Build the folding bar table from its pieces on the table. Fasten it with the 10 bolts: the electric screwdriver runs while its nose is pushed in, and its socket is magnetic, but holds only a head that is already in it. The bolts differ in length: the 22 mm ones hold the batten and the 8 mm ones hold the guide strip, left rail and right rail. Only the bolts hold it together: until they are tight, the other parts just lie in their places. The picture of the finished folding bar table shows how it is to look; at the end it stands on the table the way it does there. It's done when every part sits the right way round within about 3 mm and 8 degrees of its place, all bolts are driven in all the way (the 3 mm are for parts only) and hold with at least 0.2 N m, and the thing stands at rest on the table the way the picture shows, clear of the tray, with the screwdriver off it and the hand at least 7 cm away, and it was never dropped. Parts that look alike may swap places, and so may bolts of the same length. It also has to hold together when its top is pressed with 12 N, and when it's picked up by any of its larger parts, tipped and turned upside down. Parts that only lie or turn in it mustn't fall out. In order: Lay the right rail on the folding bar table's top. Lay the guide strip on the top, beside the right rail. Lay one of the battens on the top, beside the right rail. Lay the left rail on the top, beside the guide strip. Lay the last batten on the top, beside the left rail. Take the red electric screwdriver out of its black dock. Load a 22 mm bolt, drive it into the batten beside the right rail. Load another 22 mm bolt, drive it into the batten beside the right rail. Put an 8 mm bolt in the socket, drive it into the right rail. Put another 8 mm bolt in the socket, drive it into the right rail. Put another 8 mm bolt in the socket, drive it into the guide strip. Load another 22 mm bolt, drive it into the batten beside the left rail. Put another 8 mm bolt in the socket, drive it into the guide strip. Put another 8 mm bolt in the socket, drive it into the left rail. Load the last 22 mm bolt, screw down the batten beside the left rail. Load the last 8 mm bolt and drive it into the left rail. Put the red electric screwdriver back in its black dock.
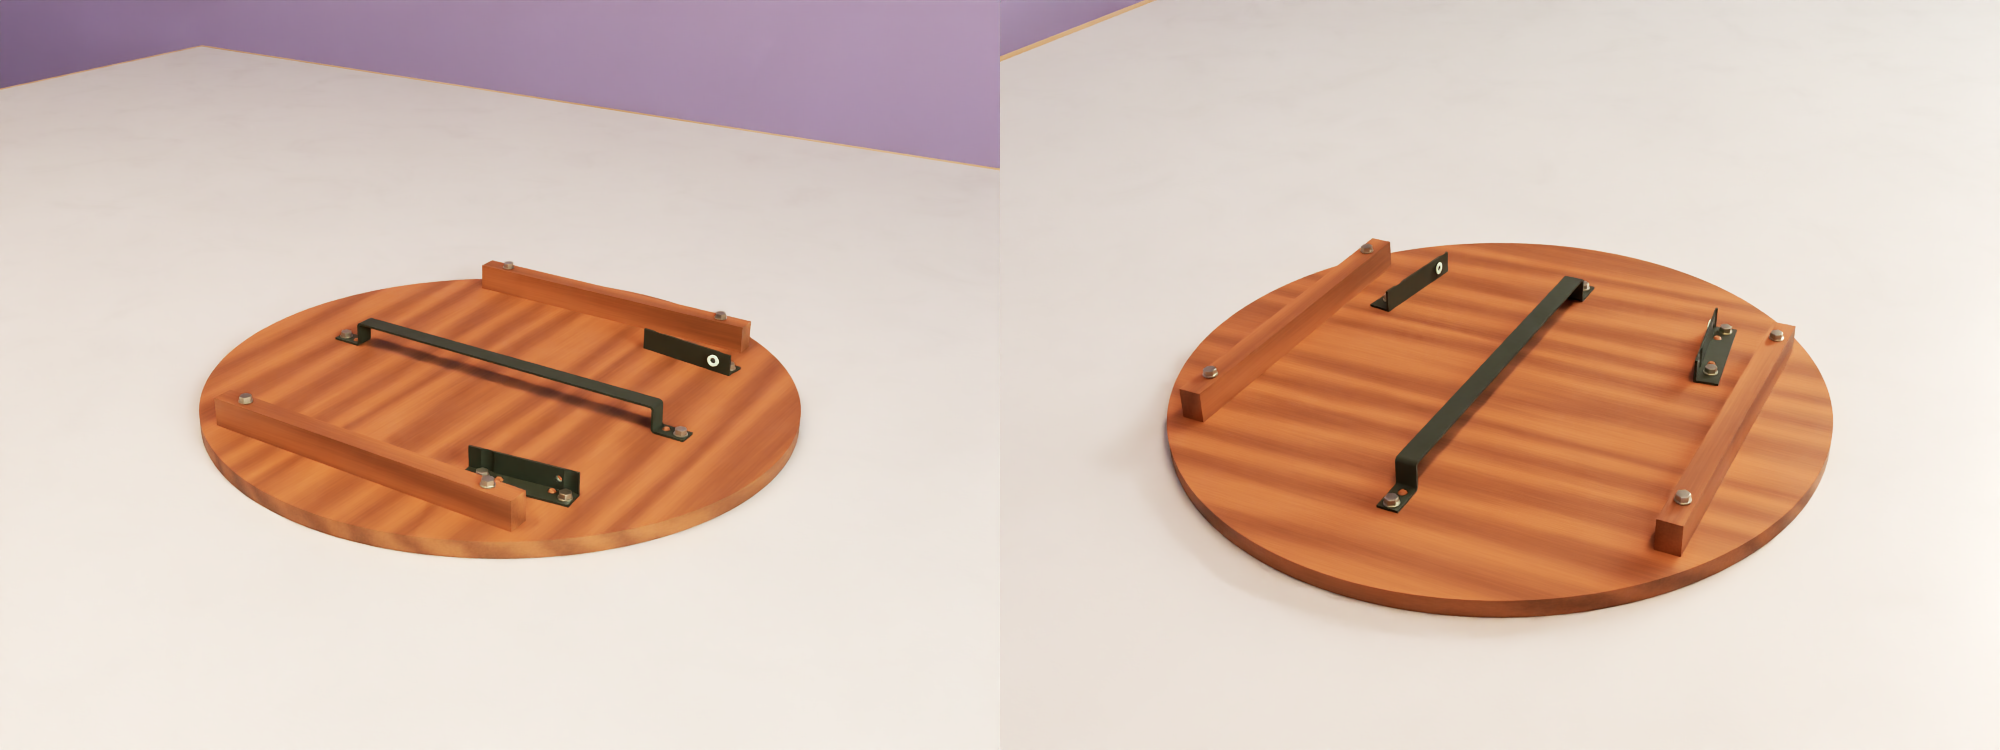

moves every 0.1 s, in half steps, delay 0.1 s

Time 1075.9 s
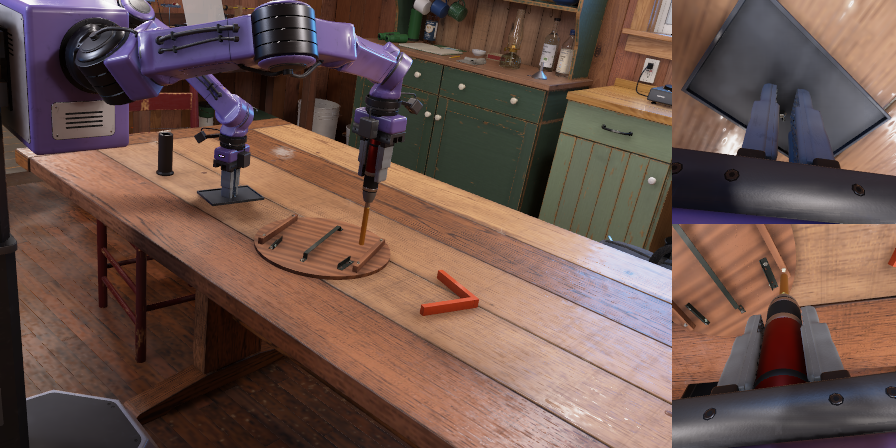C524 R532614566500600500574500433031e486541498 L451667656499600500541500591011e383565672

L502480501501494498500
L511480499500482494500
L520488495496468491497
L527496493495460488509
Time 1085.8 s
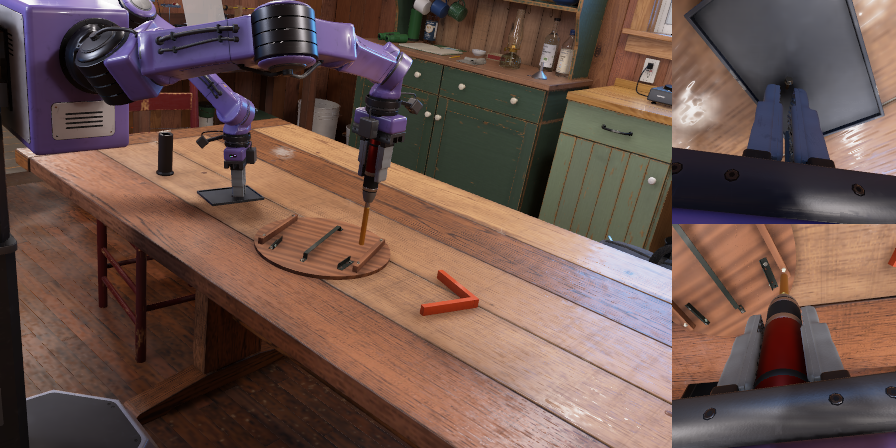C524 R532614566500600500574500433031e486541498 L458665654510599499510500600010e384564671

hold
hold
hold
hold
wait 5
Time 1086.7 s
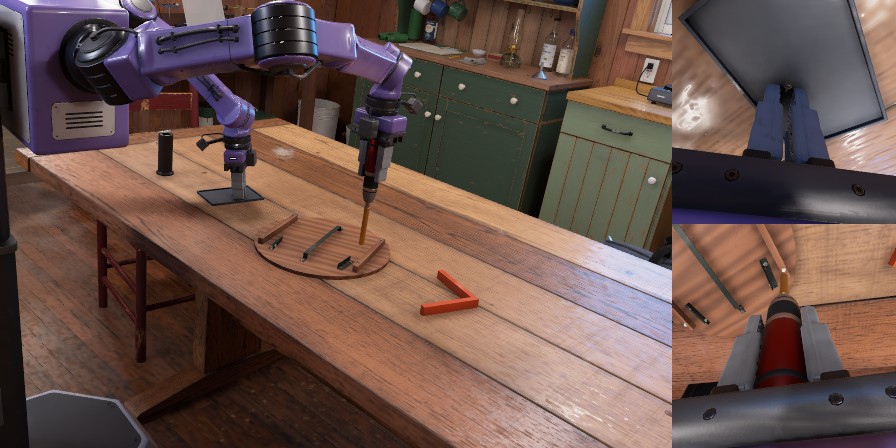C524 R532614566500600500574500433031e486541498 L457666655510599499510500600010e384564671

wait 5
L500500500500500500497
hold
L500500500500500500497
hold
hold
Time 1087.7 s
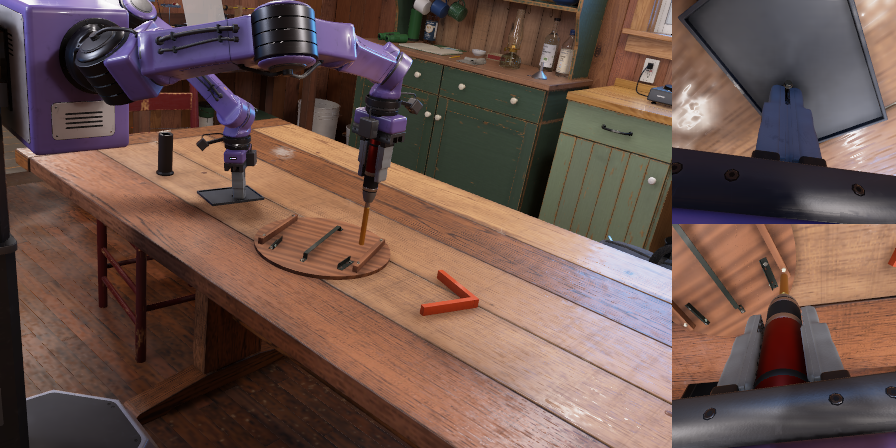C524 R532614566500600500574500433031e486541498 L458666655510599499510500600002e384564671

hold
hold
L498500499500500500509
hold
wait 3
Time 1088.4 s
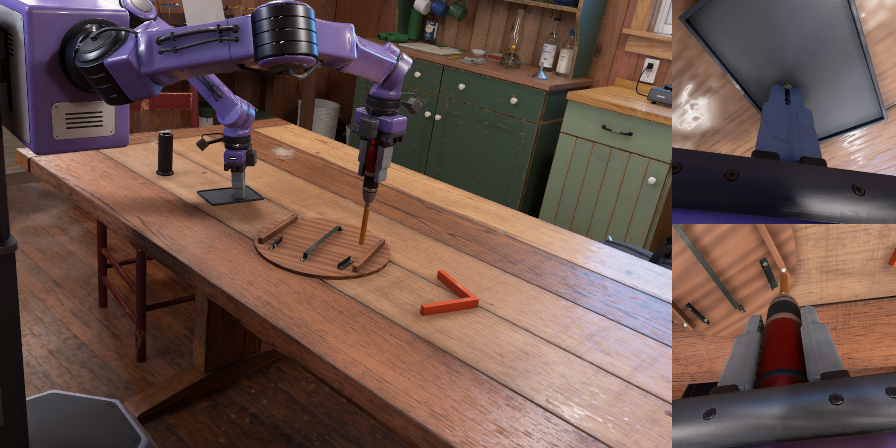C524 R532614566500600500574500433031e486541498 L457666655510599499510500600002e384564671

hold
hold
L500500500
hold
hold
hold
L500500500498500499505
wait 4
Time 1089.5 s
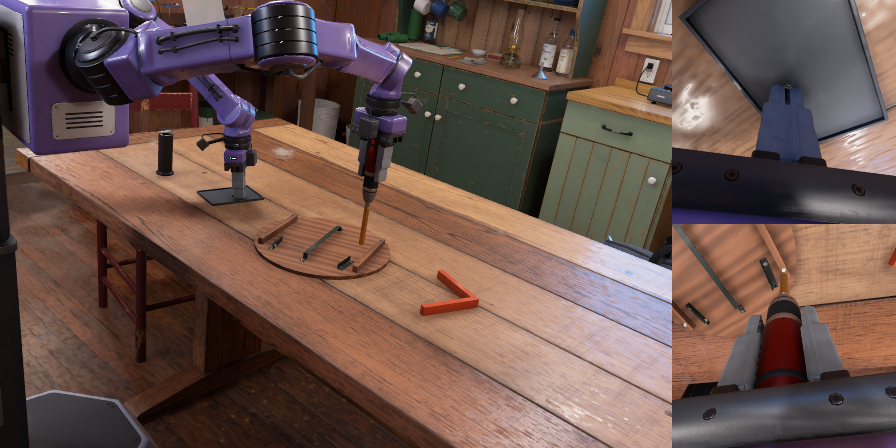C524 R532614566500600500574500433031e486541498 L458666655510599498510501600002e384564671

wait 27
R487492509 L498484499
R469484522 L498462499500498500500
R446474543 L500452492489486501500
R427464558 L503458482476468503500e485494510
R413460570 L506470473463454506500
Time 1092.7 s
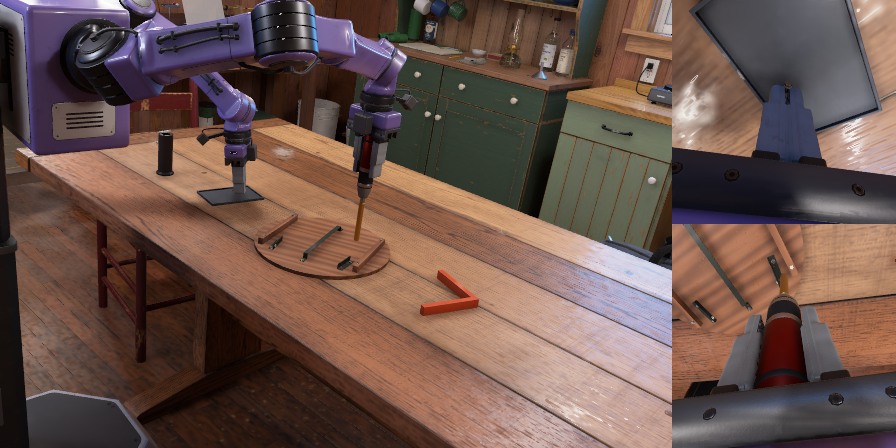C524 R526611570500600500574500433031e485539499 L458661654510599496505504600002e383561673

R407460577500502500500 L508478471458446509500
R404464580 L511482468455444510500
R403470582 L511484468455446512500
R401476582 L510486467454446516500
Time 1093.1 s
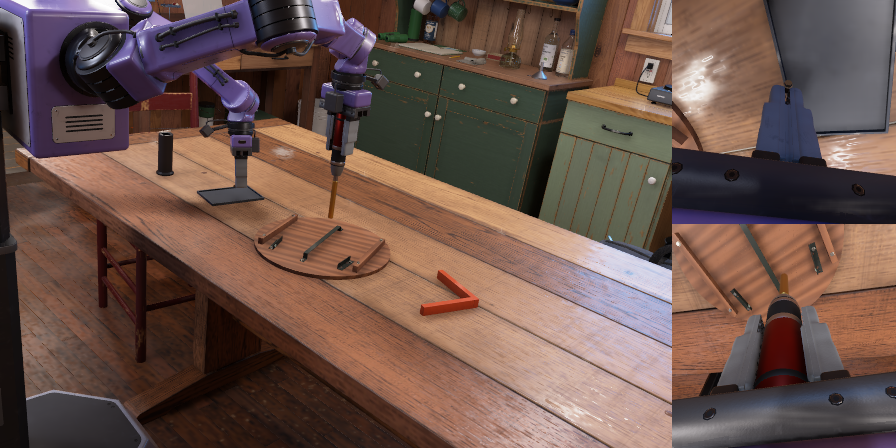C524 R511605583501600500574499432031e483532506 L459657649510596475474526593002e381564674

R397480582e493462567 L509488469455448518500
R394486584 L511490470455448520500e496536501
R396492584500502500500 L509490469455450524500
R399498583 L509492469455450526500
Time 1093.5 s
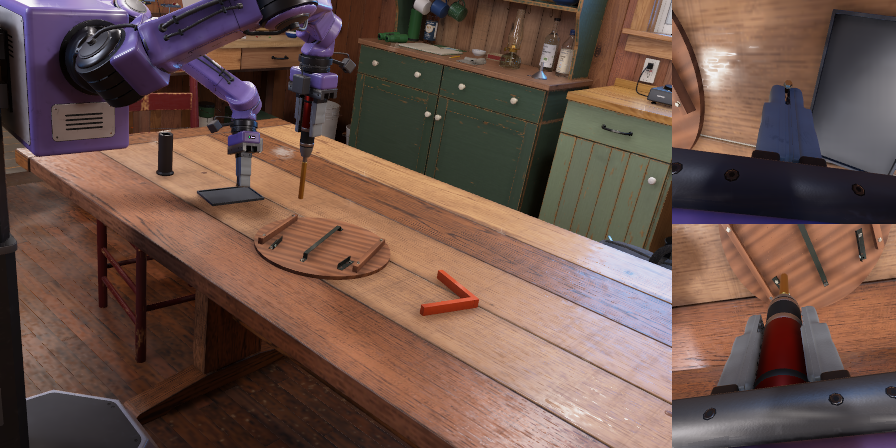C524 R493602597501600500574499432031e481526519 L461655643511588453444544570002e380569674

R401500584 L511492470456452531500
R407502577 L511494470455456533500
R415504569 L511494470454458535500
R430504555 L509494469456460537500
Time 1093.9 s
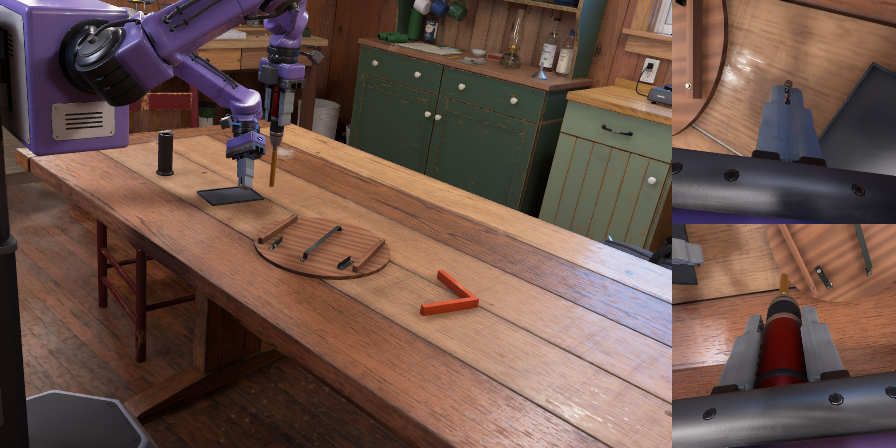C524 R477603611501600499573499432031e477522533 L463654638511575435420545539002e382575672

R448504541 L509492469455462539500e512544481
R467502526e494502527 L508492471454464543500
R483500514 L508492471454466545500
L510490474456470545500
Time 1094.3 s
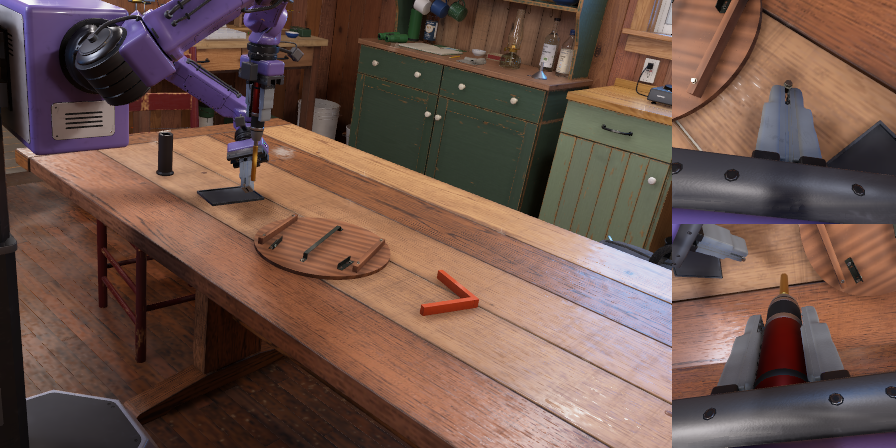C524 R468604618501600500573499432031e475522539 L464653633512558419405530508002e384582668

L510486472458472544500
L510482467464478537500
L508478459473484528500
L507476454483492516500
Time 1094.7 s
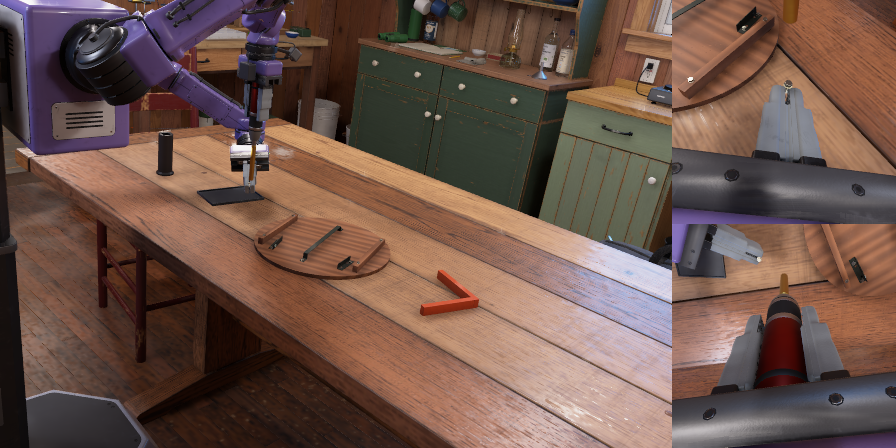C524 R468604618500600500573500432031e475522539 L466650628513540409401505488002e387587664

L507478456
L505484468498498501500
hold
hold
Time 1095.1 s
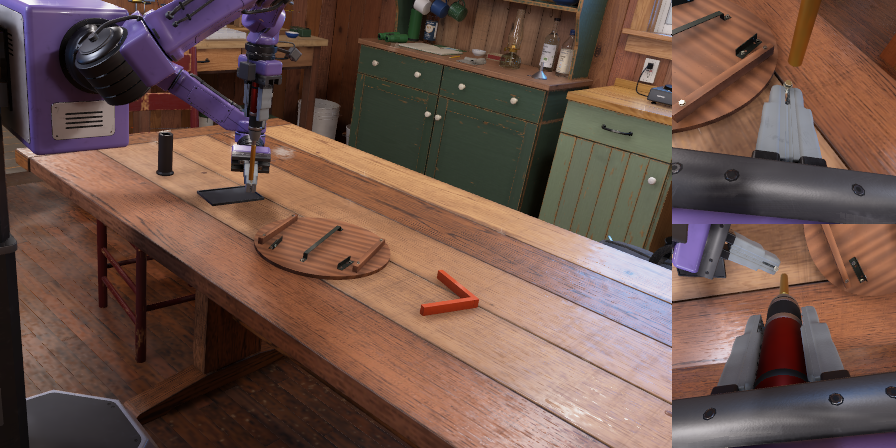C524 R468604618500600500573500432031e475522539 L467647621514536408401500485002e387586665

hold
hold
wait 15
R501498498500496500500
R499498498500494500500
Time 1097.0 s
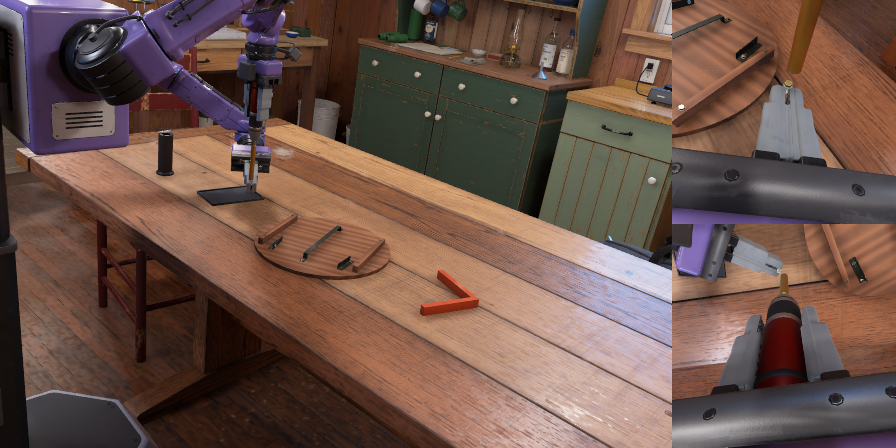C524 R468604618500600500573500432031e475522539 L467647621514536408401500485002e387586665

hold
hold
R500496500
hold
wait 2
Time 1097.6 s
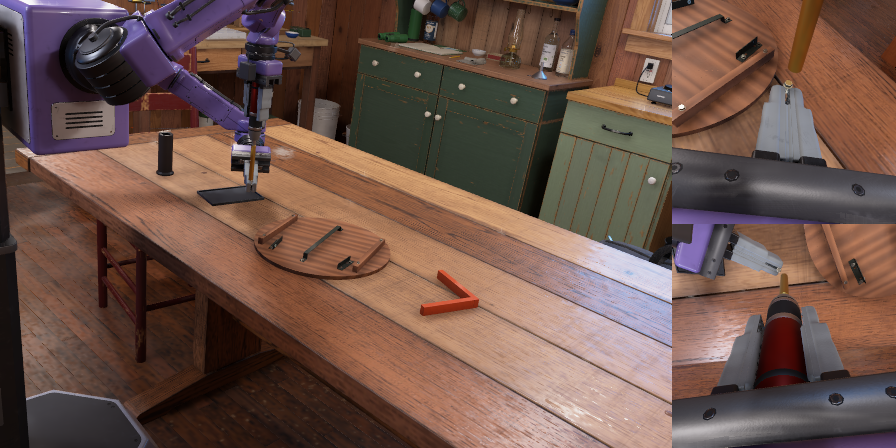C524 R468604618500600500575500434031e476522539 L467647621514536408401500485002e387586665

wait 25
L499498498
L498498493
L497496489
L498496487
L498494487
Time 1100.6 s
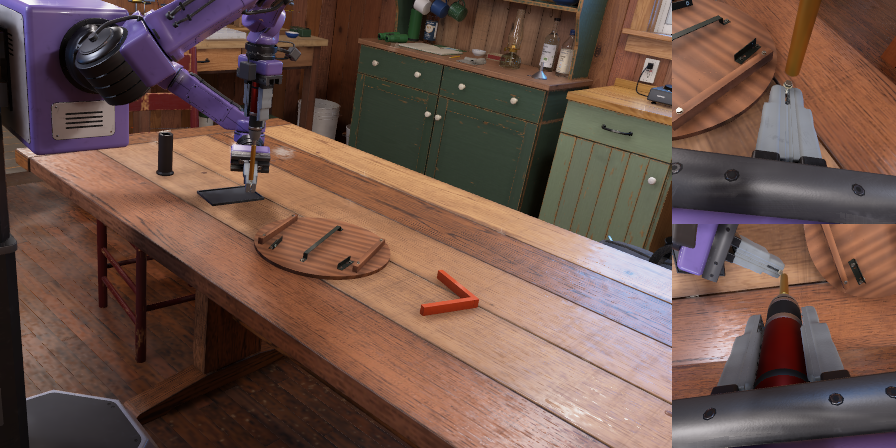C524 R468604618500600500575500434031e475522539 L467647620514536408401500485002e386585666

L499494489
L500492494
hold
L498496499
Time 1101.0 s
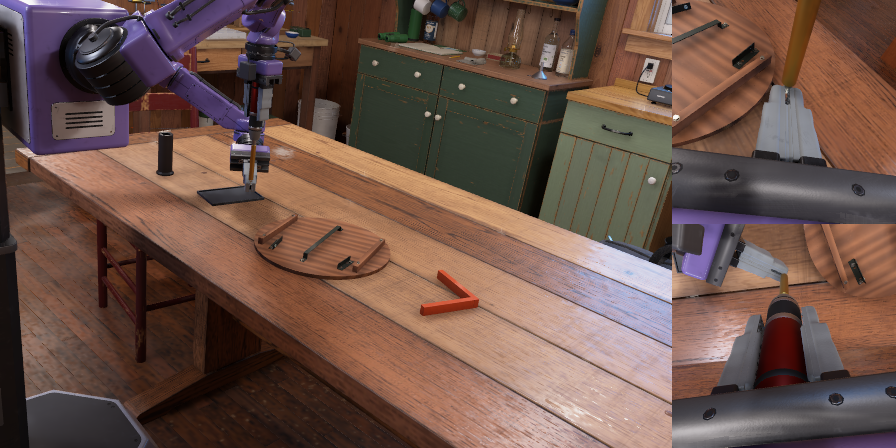C524 R468604618500600500575500434031e475522539 L467645618514536408401500485002e386584666

L498496499
hold
L500496500
L500496500
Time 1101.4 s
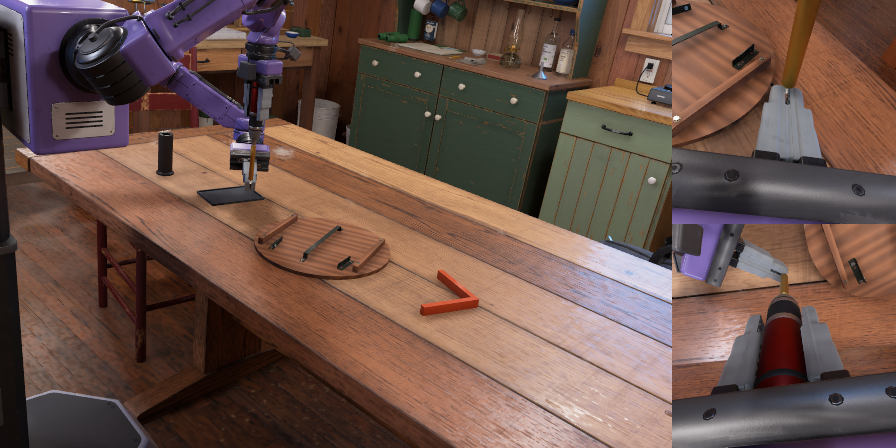C524 R468604618500600500575500434031e475522539 L467645618514536408401500485002e386584666

R500500500501496498500
R498500499501492498500
R498500499500490500500
R498498499500490500500 L499498498
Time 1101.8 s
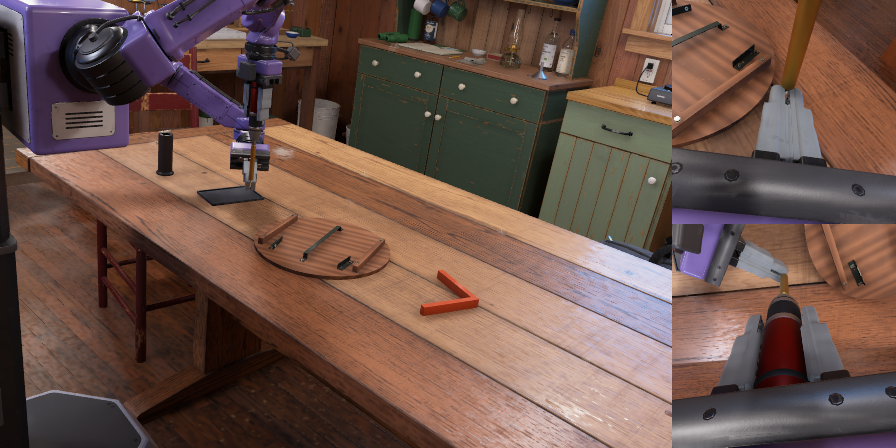C524 R468604618501600500577499436031e476523539 L467645618514536408401500485002e386584666

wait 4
L500498500500500500505
hold
hold
R500500500
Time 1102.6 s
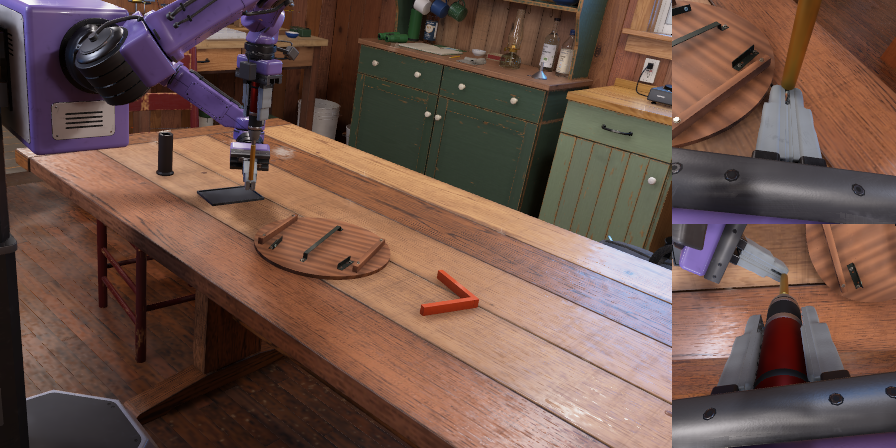C524 R468604618501600500579499438031e476523539 L467645618514537408401500485002e386584667

hold
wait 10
L498500499500500500514
L498500499500500500508
hold
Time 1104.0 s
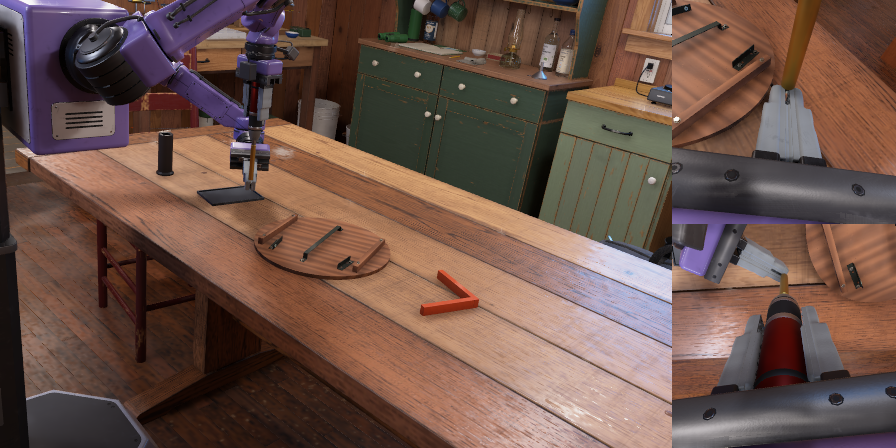C524 R468604618501600500579499438031e476523539 L467645618514537408401500485014e386584667

L500500500
hold
hold
hold
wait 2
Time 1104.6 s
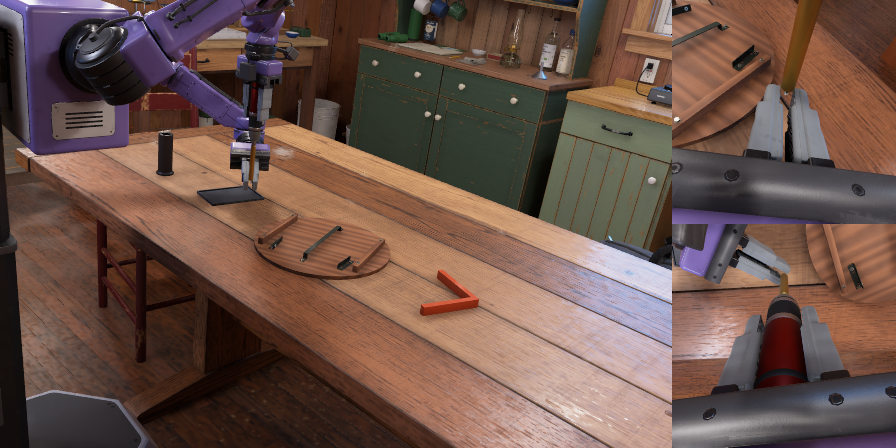C524 R468604618501600500579499438031e476523539 L467645618514537408401500485010e386584666

hold
hold
hold
hold
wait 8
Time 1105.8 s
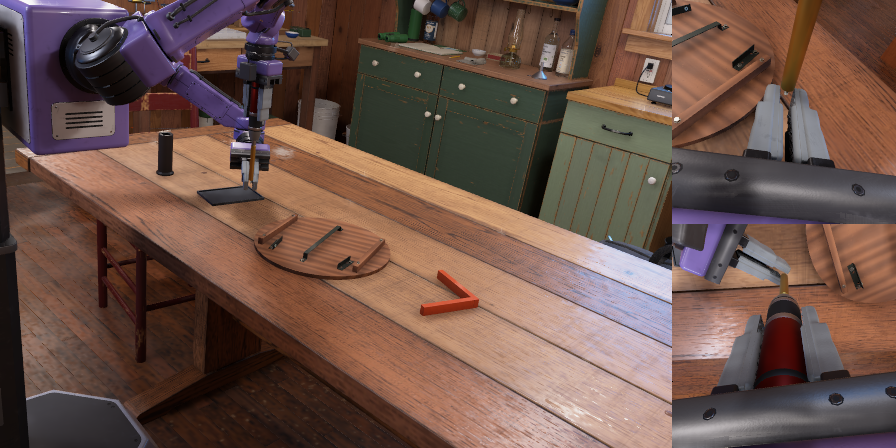C524 R468604618501600500579499438031e476523539 L467645618514537408401500485010e386584666

hold
hold
hold
hold
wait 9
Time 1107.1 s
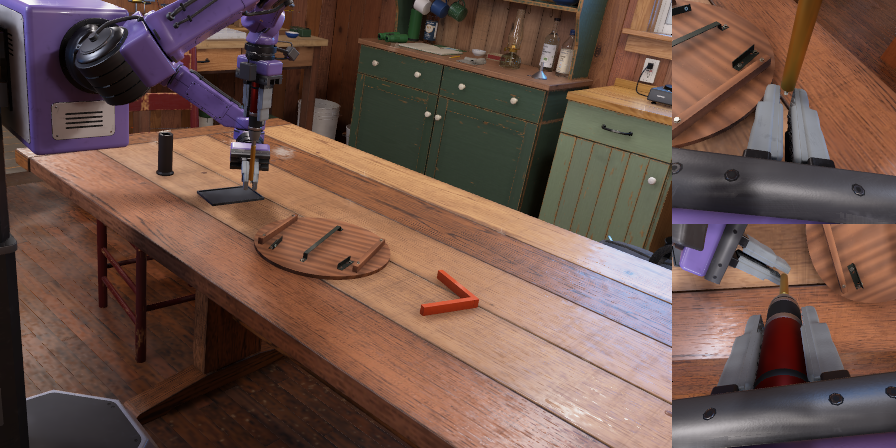C524 R468604618501600500579499438031e476523539 L467645618514537408401500485010e386584666

hold
hold
hold
hold
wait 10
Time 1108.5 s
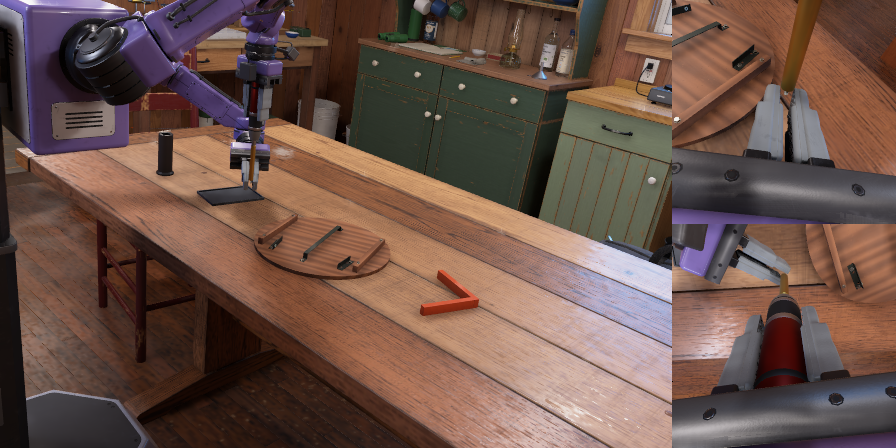C524 R468604618501600500579499438031e476523539 L467645618514537408401500485010e386584666

hold
hold
hold
hold
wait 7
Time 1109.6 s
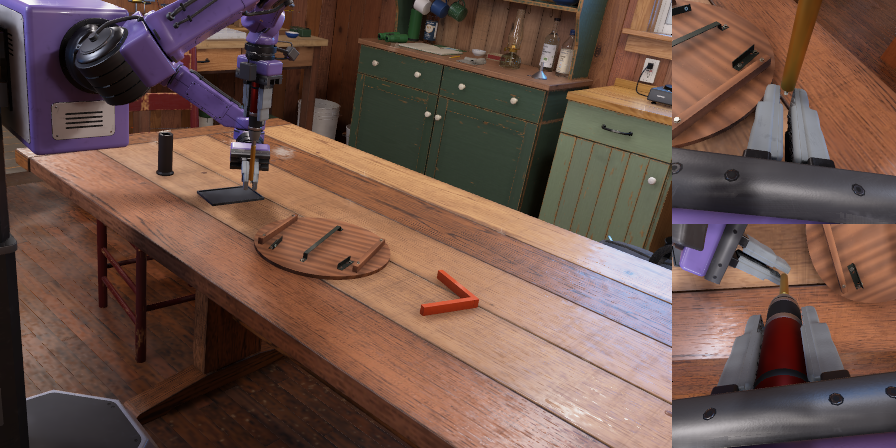C524 R468604618501600500579499438031e476523539 L467645618514537408401500485010e386584666

hold
hold
hold
hold
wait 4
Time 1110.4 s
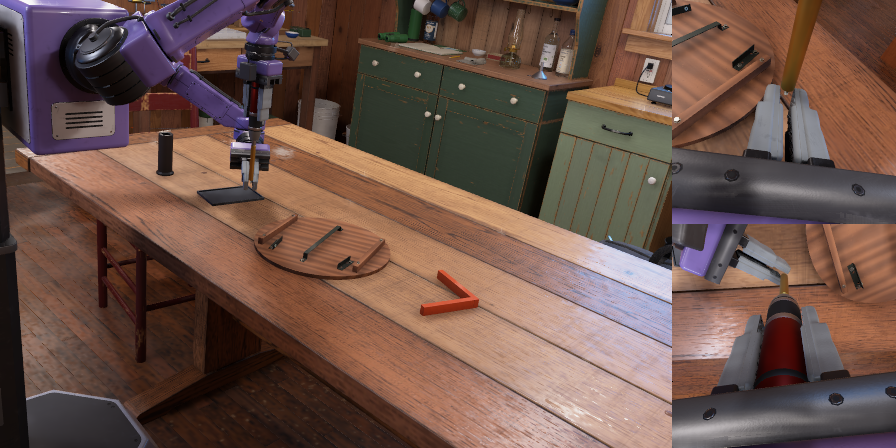C524 R468604618501600500579499438031e476523539 L467645618514537408401500485010e386584666

hold
hold
hold
hold
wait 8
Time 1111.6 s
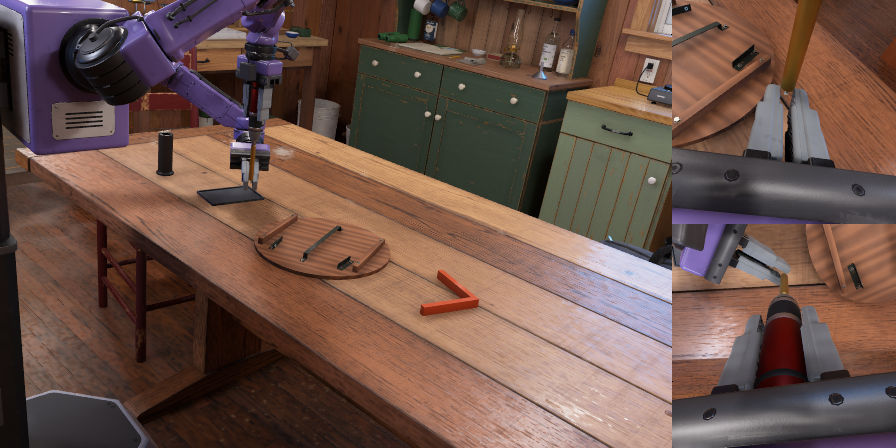C524 R468604618501600500579499438031e476523539 L467645618514537408401500485010e386584666

hold
hold
hold
hold
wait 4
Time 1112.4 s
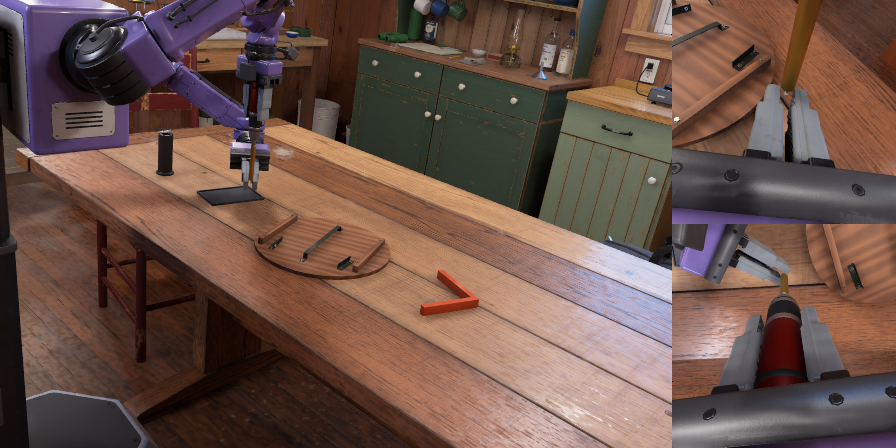C524 R468604618501600500579499438031e476523539 L467645618514537408401500485010e386584666

hold
hold
hold
hold
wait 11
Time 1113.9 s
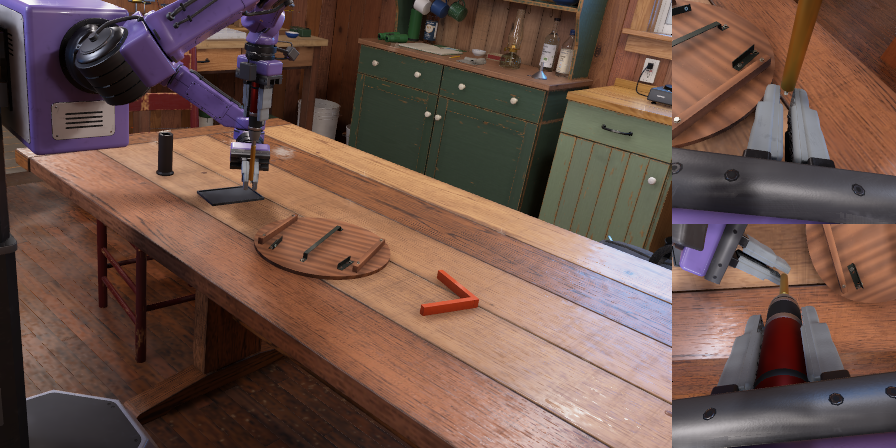C524 R468604618501600500579499438031e476523539 L467645618514537408401500485010e386584666

hold
hold
hold
hold
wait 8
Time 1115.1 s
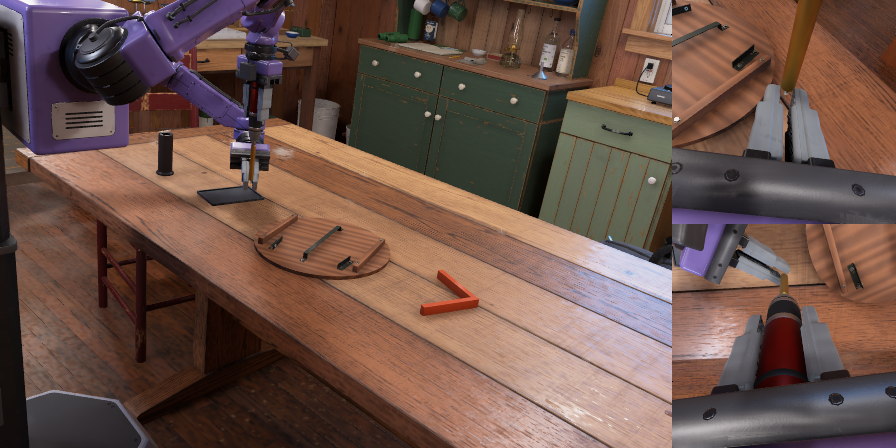C524 R468604618501600500579499438031e476523539 L467645618514537408401500485010e386584666

L498502508
L494504527
L482502549502500501511e484502512
L463490564510500501500
R506498493 L440474570520500504522
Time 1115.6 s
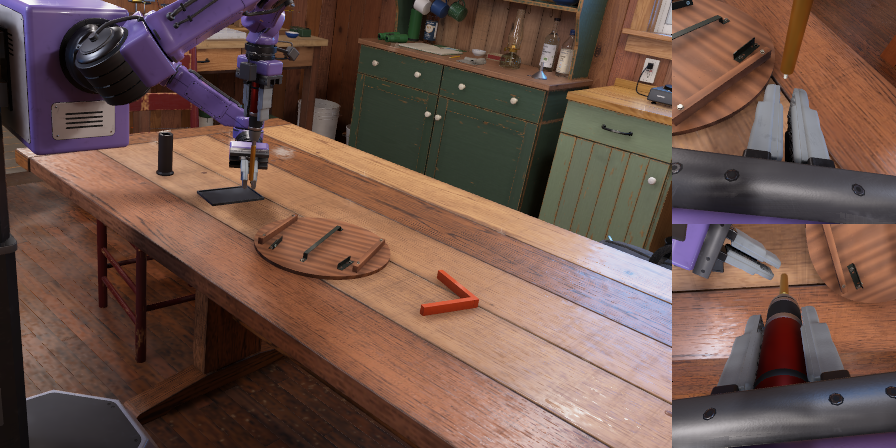C524 R468604618501600500579499438031e476523539 L464645625514538409401500485021e383583669

R522496475 L418458568528500504500
R543494454500502500500 L402448563532500505508e401408569
R566494432e523508428 L395444559534502506500
R580496417500504500500 L394444557536502506500
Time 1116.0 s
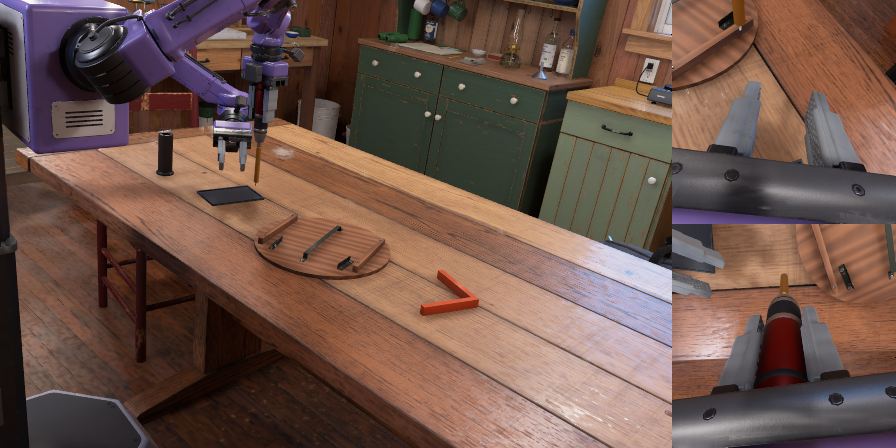C524 R474603612501600500578500438031e478523532 L449637636513554417401500484040e368569680

R589500407 L394448557538502507500
R593500404500504500500 L393452559538502507500
R594506405 L392460562538502507500
R595512409500504500500e515536413 L391466566538502507500e389448501
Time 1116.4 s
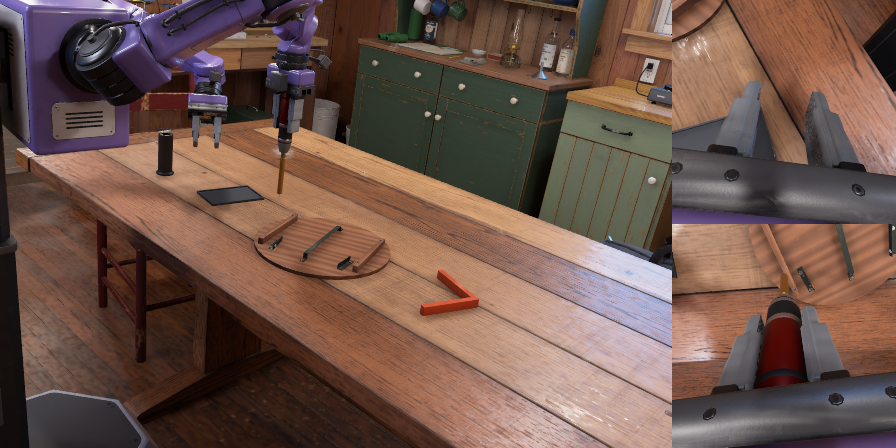C524 R490604596501600500577500436031e482526515 L431629647511571431401500485040e349554685

R595520411 L388472569540502507500
R593526410498504499500 L390478570540502507500
R589534407498504499500 L397486566538502507500
R585538408 L413492556531500507500e411502484
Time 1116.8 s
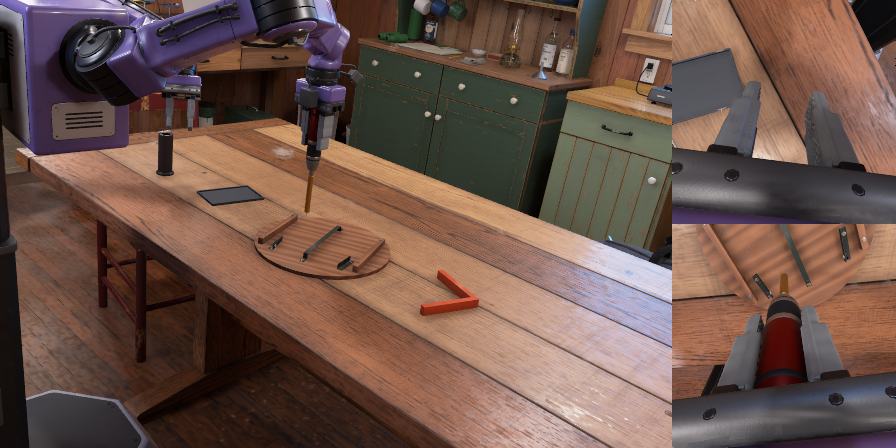C524 R506608581500600500576500435031e484533502 L413625658509585449401501485040e329549683

R585544410500504500500 L431496543526500505500
R580548419 L454496530517500505500
R565552434 L474498517
R546554455
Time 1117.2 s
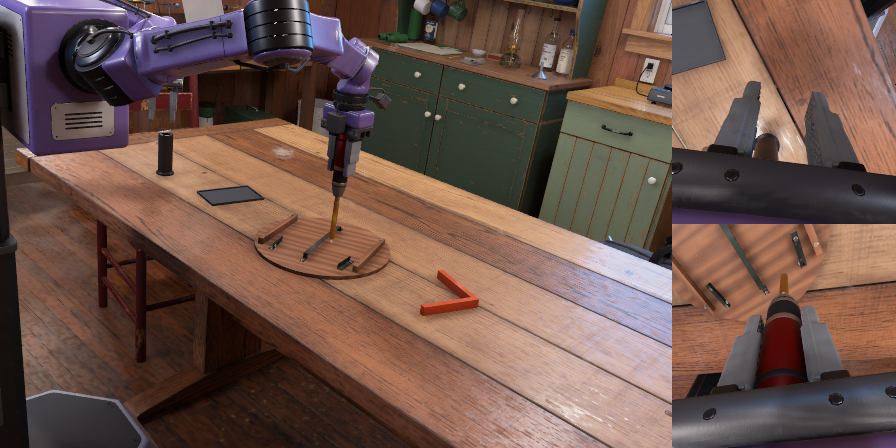C524 R519616567500600500574500433031e484541493 L404624664507591459401501485040e319551681

R524552476
R509540490 L498500501
R501522498
hold
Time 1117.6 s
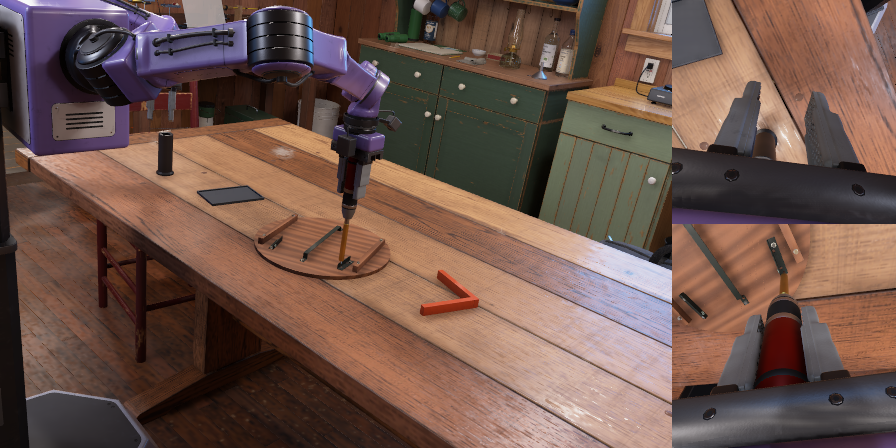C524 R523624564500600500574500433031e485544493 L403624664506591459401500485040e319551681

hold
hold
hold
hold
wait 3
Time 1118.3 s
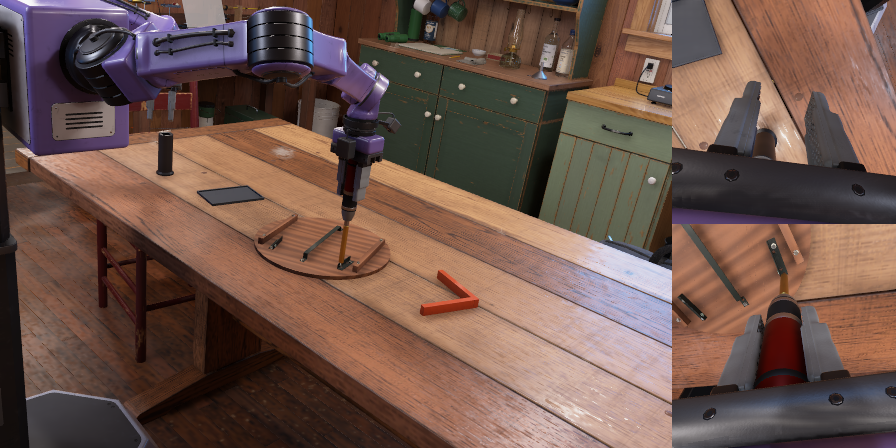C524 R522624564500600500574500433031e485544493 L403624664506591459401500485040e319551681

hold
hold
hold
hold
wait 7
